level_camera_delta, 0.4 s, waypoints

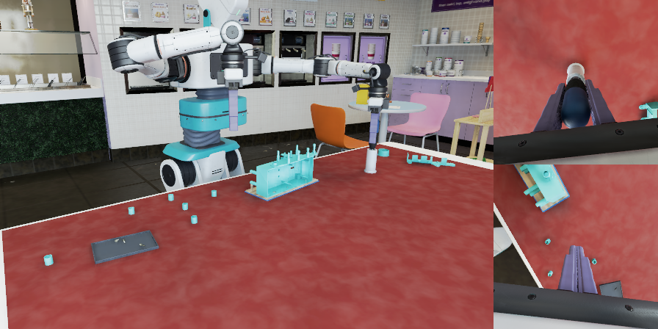R -40 204 1030, 0 100 0, 9 0 -100, 0. L 500 326 1375, 1 100 0, 42 0 91, 35. Base. Camera 462, 0 30 95, 100 1 0

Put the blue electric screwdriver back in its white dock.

R500500500500500500505 L500511500500500500490 B500500500
